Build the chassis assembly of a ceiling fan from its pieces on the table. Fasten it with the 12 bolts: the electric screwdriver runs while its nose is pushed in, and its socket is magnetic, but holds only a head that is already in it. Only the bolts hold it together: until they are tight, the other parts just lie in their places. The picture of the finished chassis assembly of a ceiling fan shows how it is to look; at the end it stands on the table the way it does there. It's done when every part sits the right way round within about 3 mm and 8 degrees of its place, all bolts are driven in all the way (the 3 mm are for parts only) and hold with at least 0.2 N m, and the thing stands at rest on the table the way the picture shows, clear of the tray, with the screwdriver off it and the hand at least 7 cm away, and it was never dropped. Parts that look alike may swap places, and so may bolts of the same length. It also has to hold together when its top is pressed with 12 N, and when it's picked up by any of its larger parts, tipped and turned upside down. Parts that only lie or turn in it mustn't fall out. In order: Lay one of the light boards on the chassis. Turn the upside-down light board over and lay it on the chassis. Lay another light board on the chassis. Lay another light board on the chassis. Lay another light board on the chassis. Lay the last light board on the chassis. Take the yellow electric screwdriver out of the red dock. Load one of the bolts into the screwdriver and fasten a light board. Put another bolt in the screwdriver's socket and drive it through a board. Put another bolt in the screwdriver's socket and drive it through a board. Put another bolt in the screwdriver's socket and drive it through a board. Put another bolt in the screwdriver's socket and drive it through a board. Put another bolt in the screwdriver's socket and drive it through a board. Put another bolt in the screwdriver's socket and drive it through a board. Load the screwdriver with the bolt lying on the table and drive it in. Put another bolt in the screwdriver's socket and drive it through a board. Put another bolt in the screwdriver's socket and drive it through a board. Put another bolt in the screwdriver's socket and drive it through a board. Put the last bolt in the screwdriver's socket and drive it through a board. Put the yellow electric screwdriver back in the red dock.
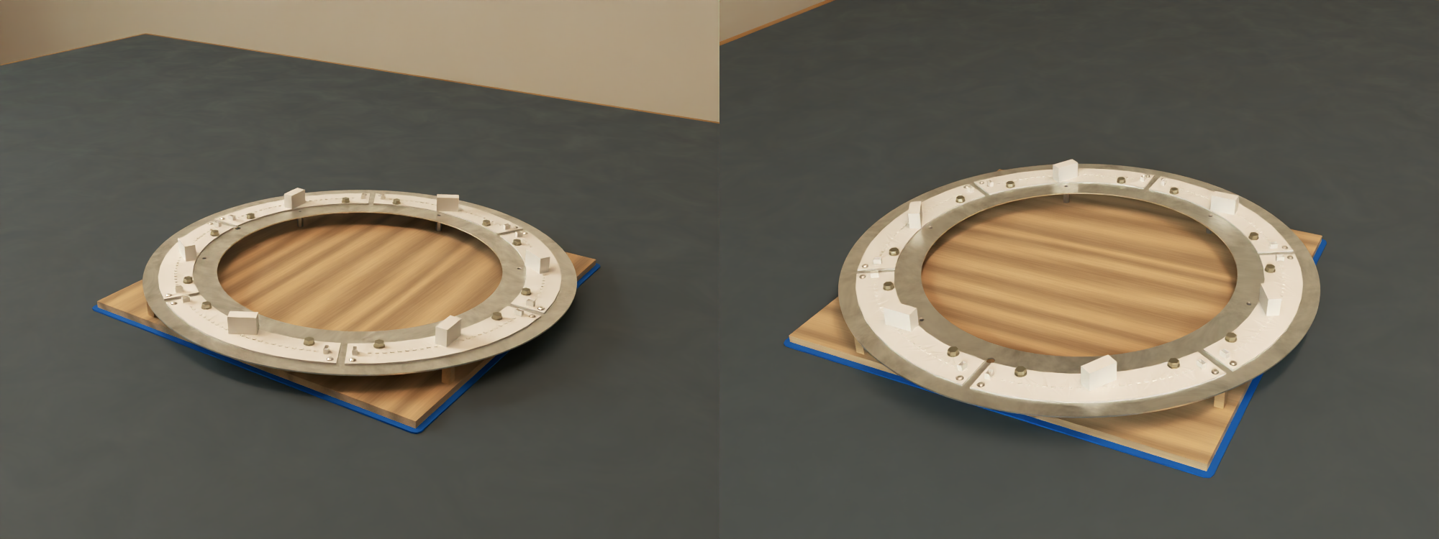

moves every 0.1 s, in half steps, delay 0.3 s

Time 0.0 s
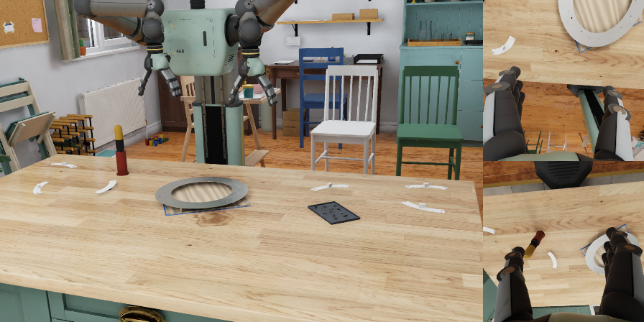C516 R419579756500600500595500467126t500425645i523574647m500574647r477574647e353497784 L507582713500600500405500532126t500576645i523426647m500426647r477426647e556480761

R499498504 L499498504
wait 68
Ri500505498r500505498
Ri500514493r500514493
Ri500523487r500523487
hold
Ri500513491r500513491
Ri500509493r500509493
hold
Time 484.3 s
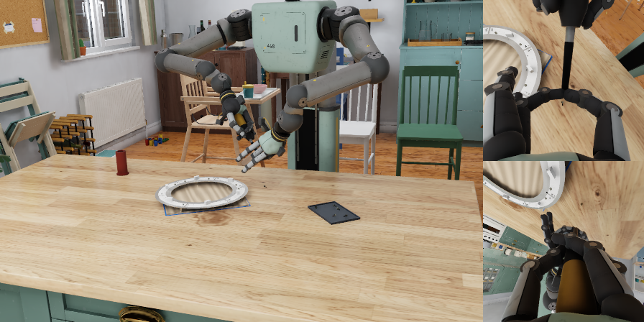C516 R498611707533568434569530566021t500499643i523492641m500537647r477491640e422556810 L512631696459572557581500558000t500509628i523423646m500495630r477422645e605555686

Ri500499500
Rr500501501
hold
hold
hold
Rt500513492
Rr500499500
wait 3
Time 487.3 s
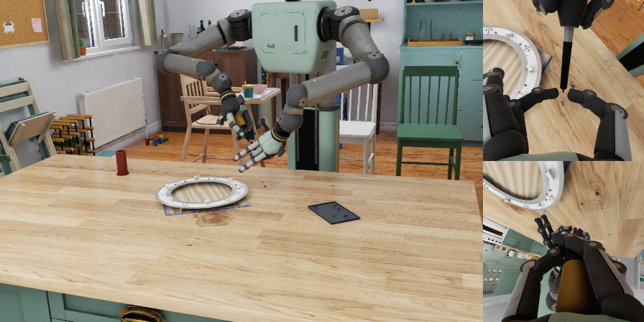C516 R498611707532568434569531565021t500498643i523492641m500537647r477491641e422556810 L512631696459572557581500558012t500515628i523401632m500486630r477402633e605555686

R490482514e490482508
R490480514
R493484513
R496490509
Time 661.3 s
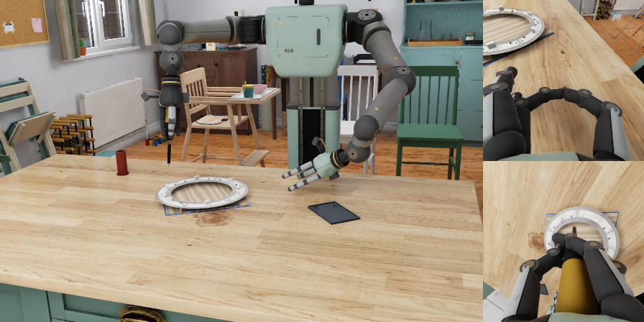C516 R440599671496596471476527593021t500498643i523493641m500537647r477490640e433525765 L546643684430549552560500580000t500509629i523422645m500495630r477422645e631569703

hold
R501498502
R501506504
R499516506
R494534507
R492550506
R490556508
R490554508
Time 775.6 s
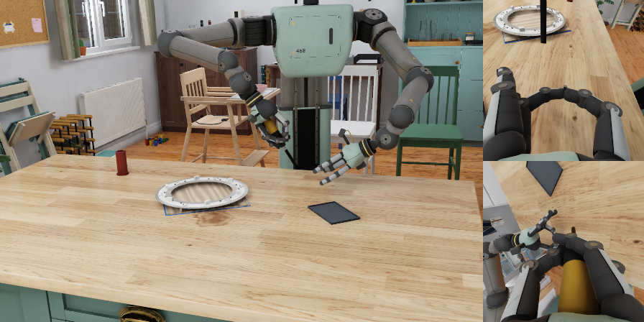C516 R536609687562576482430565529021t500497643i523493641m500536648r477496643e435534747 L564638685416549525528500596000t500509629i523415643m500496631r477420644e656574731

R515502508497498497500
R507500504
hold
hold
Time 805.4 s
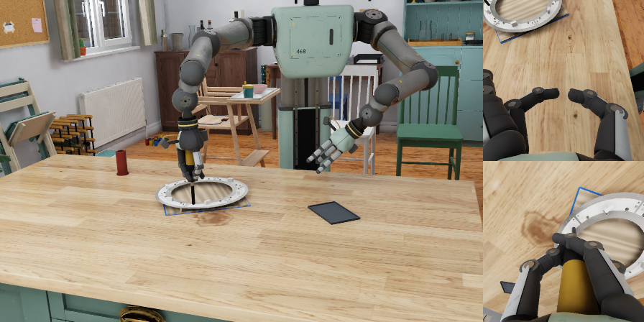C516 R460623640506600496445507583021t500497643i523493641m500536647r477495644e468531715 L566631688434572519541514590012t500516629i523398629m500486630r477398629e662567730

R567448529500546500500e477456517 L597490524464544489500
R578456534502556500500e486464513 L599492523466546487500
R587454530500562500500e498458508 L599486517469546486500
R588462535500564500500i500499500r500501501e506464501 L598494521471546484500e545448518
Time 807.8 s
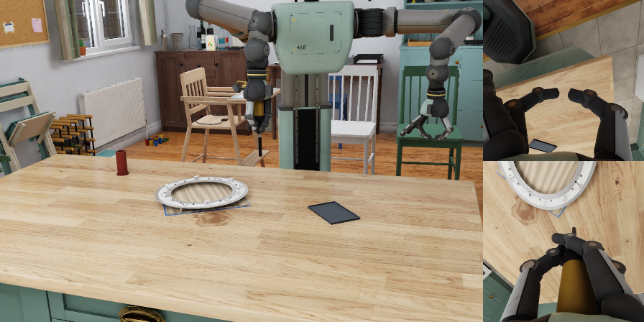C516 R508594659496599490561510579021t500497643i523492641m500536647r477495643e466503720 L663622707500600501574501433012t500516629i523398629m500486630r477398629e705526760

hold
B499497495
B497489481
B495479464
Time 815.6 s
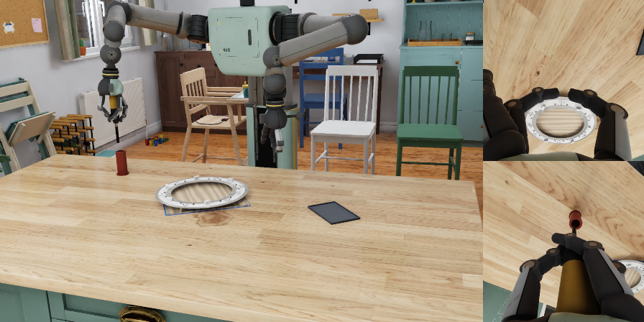C516 R375602744491599495596510527021t500498643i523492641m500536647r477495643e375508818 L525622689501600501519500402012t500516629i523398629m500486630r477398629e591525705

R503562503
R501558502500500500500e505528481
R501550504
R501536502
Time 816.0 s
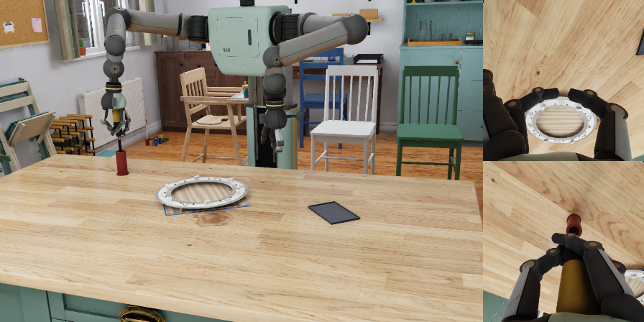C516 R376616745491599495596510527021t500498643i523492641m500536647r477495643e374515815 L525622689501600501519500402012t500516629i523398629m500486630r477398629e591525705

R501526502
R501516502
R500506502
R500508502
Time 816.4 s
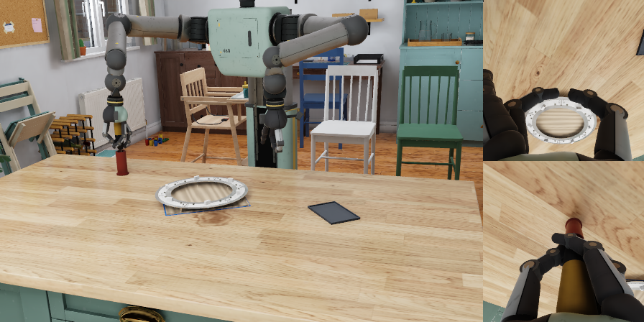C516 R376627745491599495596510527021t500498643i523492641m500536647r477495643e375520813 L525622689501600501519500402012t500516629i523398629m500486630r477398629e591525706

hold
hold
hold
hold
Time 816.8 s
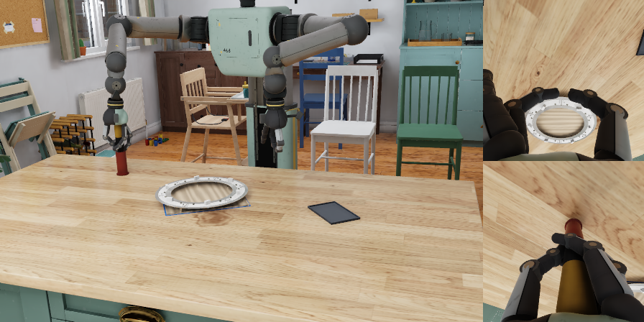C516 R376627745492600495596510528021t500498643i523492641m500536646r477495643e375520813 L525622689500600501519500402012t500516629i523398629m500486630r477398629e591526706

hold
R500508502t500514492m500479496
Rt500505498m500492499
Rt500499500i500501500m500500501
Rm500501500r500501500
Rt500499499i500502500r500502500
Rm500501500
Rt500498500i500504501m500503501r500505501
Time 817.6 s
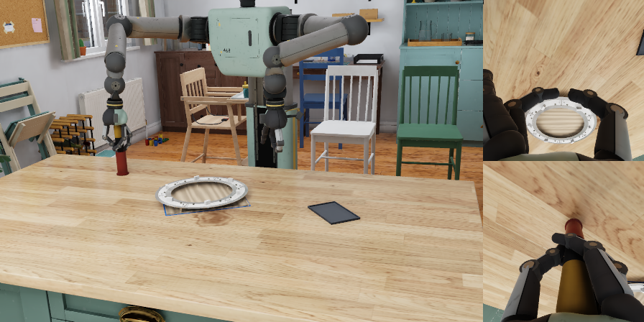C516 R375628745492600495596509528025t500495644i523493640m500538646r477496643e375520813 L525622689501600501519500402012t500516629i523398629m500486630r477398629e591526705

Rt500490500i500514503m500508501r500513502
Rt500483501i500520505m500510502r500516502
Rt500487501i500522504m500512501r500523502
Rt500492501i500524504m500512502r500520502
R503508505i500510502m500513501r500509501
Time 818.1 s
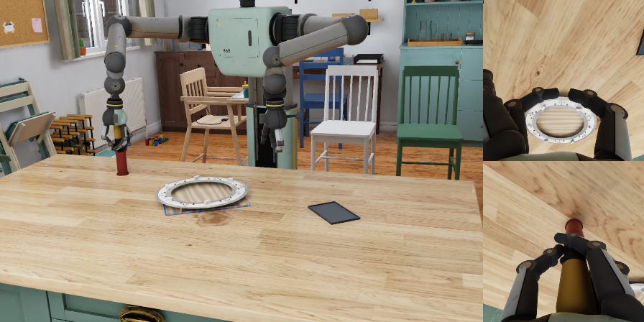C516 R375628744491600495596510528036t500485644i523507644m500539646r477508644e375520813 L525622689501600501519500402012t500516629i523398629m500486630r477398629e591526705

Ri500503502m500501500r500501501
Ri500502502m500495499
Ri500503503m500493500r500499502
Rm500494500
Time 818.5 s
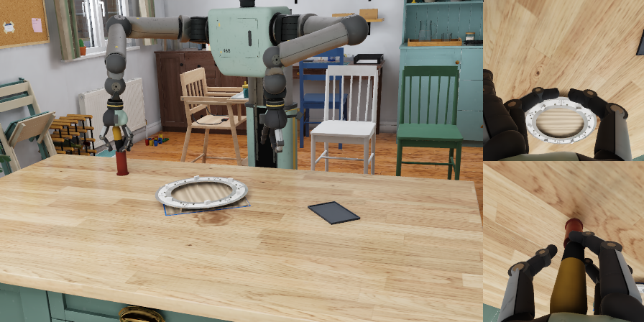C516 R376628744491599495596510528051t500481645i523516645m500549647r477519646e375520813 L525622689500600501519500402012t500516629i523398629m500486630r477398629e591526706

Rm500495500
Ri500505502m500496500r500499501
Rm500496500
Ri500506502
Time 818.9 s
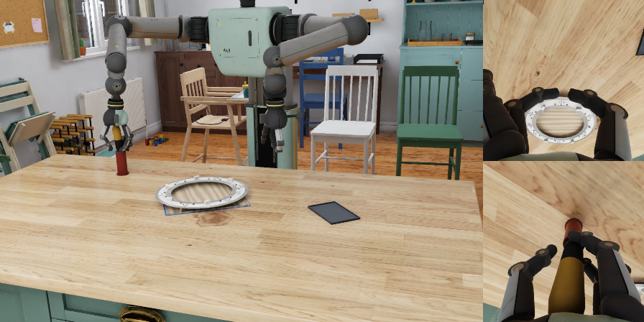C516 R376628744491599495596510528043t500481645i523516646m500542647r477518647e375520813 L525622689500600501519500402012t500516629i523398629m500486630r477398629e591526706

hold
Ri500507502m500498500
Rm500498500r500501500
Ri500508502m500497500
hold
hold
Ri500508503m500497500
hold
Ri500509503m500496500
hold
hold
hold
Rm500496500
Ri500510503
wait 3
Ri500510503
hold
hold
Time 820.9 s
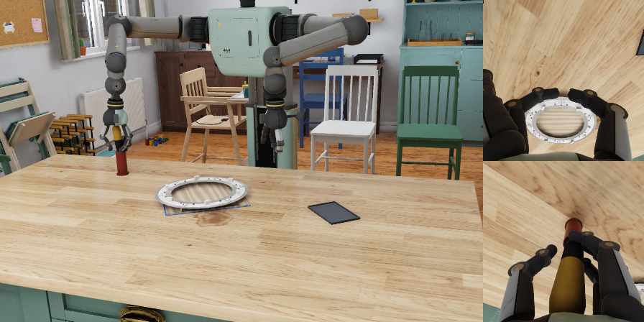C516 R376628744491599495596510528040t500481645i523518647m500538647r477518647e375520813 L525622689500600501519500402012t500516629i523398629m500486630r477398629e591526706

Ri500511503
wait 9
Rt500495500i500517502m500502500r500505500
Rt500491500i500522501m500507500r500509500
Rt500488500i500527500m500513499r500511499
Rt500488500i500529500m500518499r500512500
Rt500488500i500530499m500516500r500514500
Rt500491500i500507499m500508500r500509500
R501496504i500492500m500501500
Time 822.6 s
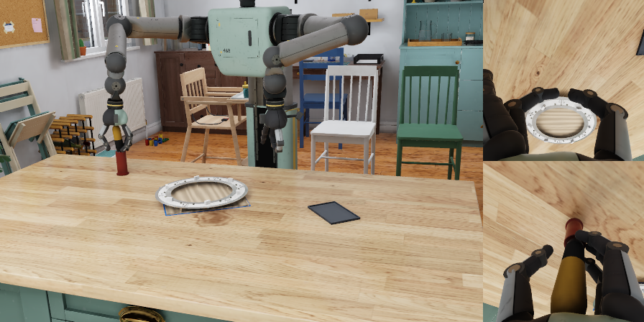C516 R376628745491599495596510528061t500470645i523538647m500549646r477528646e375520813 L525622689501600501519500402012t500516629i523398629m500486630r477398629e591526706

R501484502i500487501m500497500
R500470502i500490501m500497500
R500446502m500497500
R501424502m500497500
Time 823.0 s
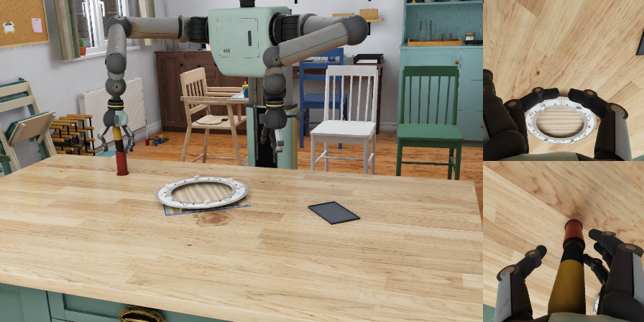C516 R376628745491599495596510527077t500462645i523542646m500556646r477537647e375520813 L525622689501600501519500402012t500516629i523398629m500486630r477398629e591526706

R502406500m500496500e504448507
R502394500
R500398500m500496500
R499414504e512450503
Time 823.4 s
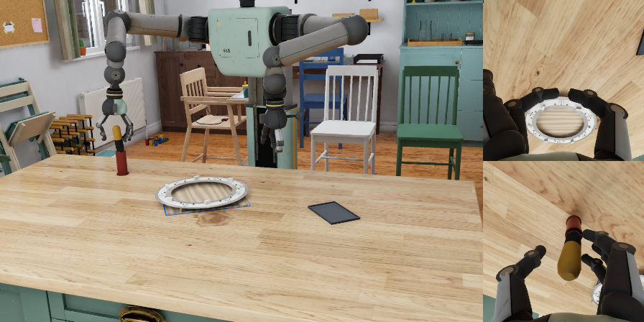C516 R376610745491599494596511527073t500462645i523537647m500552646r477537647e375512816 L525622689500600501519500402012t500516629i523398629m500486630r477398629e591525706

R500438502m500497500e515452498
R500460502m500497500
R501480502m500497500
Rm500497500
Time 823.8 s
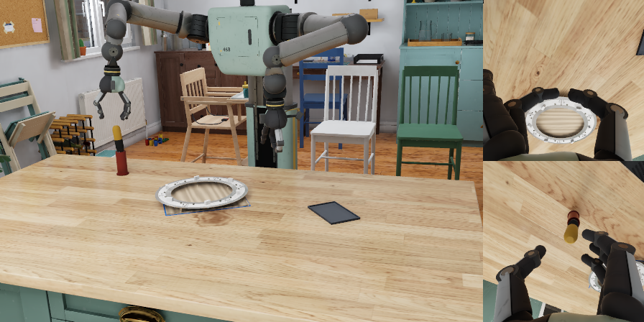C516 R376594745491599494596511527070t500462645i523537647m500549646r477537647e377501819 L525622689500600501519500402012t500516629i523398629m500486630r477398629e591525705

Rm500497500
Rm500496500
hold
Rm500496500
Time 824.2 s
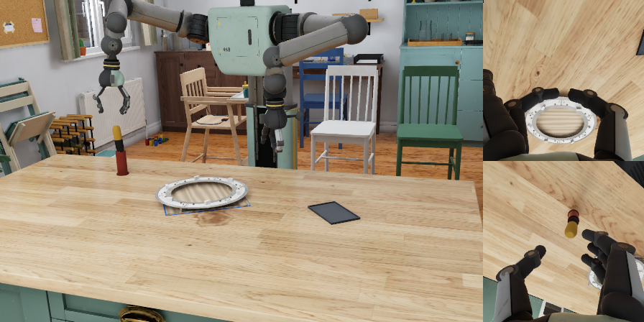C516 R376592744491599495596510527067t500462645i523537647m500546646r477537647e377499819 L525622689501600501519500402012t500516629i523398629m500486630r477398629e591525705

hold
Rm500497500
Rm500497500
Rm500496500
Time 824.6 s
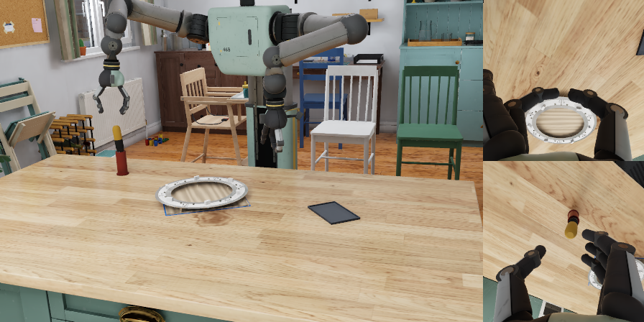C516 R376592745491599495596510527063t500462645i523537647m500542646r477537647e377499819 L525622689501600501519500402012t500516629i523398629m500486630r477398629e591525705

hold
Rm500497500
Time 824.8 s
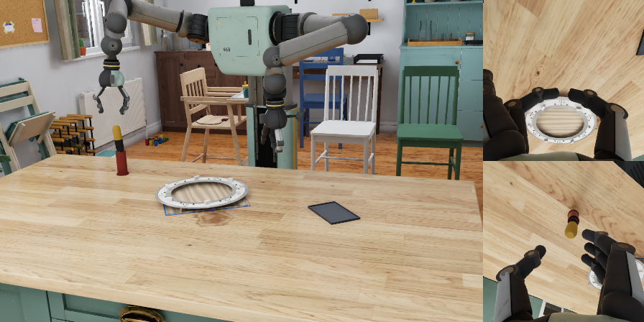C516 R376592745491599495596510527062t500462645i523537647m500541646r477537647e377499819 L525622689501600501519500402012t500516629i523398629m500486630r477398629e591525705

done
